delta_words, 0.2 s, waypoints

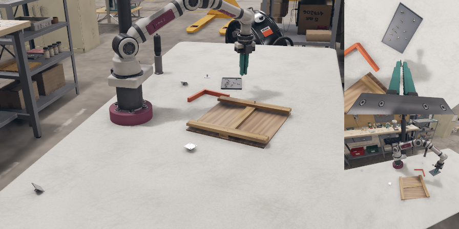R 296 568 1688, 0 100 7, 96 -2 28, 6. Camera 1419, -1 41 91, 100 4 0

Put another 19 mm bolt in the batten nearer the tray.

R right 2 up 6 near 51 tipnear 14 cw 3 tipright 4 close 6
